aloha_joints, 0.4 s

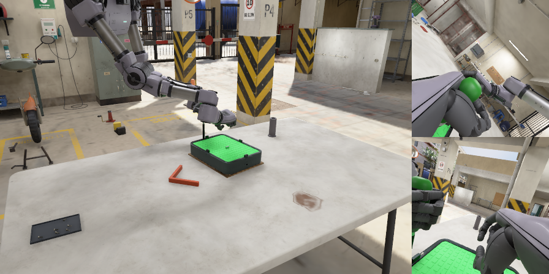R joints 26 -5 52 64 -60 -67, 561 -17 170, 0 55 -83, 64 64 43, 1, tips 15 35 108, 22 58 109, 5 44 74, -11 40 66, -27 38 60. L joints 4 0 70 98 -65 -18, 439 2 233, -18 -98 1, -98 18 -2, 0, tips 15 -22 123, 19 -28 115, 5 -43 76, -11 -39 75, -27 -36 73. Torso joints 663. Base. Camera 673 -1357 641, -14 92 -37, 99 15 -1
[0.077, -0.004, 1.230, 1.717, -1.126, -0.312, 0.00, 0.015, -0.022, 0.123, 0.019, -0.028, 0.115, 0.005, -0.043, 0.076, -0.011, -0.039, 0.075, -0.027, -0.036, 0.073, 0.459, -0.083, 0.908, 1.120, -1.047, -1.173, 0.01, 0.015, 0.035, 0.108, 0.022, 0.058, 0.109, 0.005, 0.044, 0.074, -0.011, 0.040, 0.066, -0.027, 0.038, 0.060, 0.663, 0.000, 0.000, 0.000]

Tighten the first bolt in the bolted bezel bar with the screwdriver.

[0.084, 0.002, 1.207, 1.733, -1.134, -0.330, 0.00, 0.019, -0.040, 0.119, 0.018, -0.013, 0.101, 0.005, -0.042, 0.073, -0.011, -0.041, 0.066, -0.027, -0.037, 0.059, 0.458, -0.083, 0.910, 1.120, -1.047, -1.173, 0.01, 0.015, 0.035, 0.108, 0.021, 0.058, 0.109, 0.005, 0.044, 0.074, -0.012, 0.040, 0.065, -0.027, 0.038, 0.060, 0.663, 0.000, 0.000, 0.000]
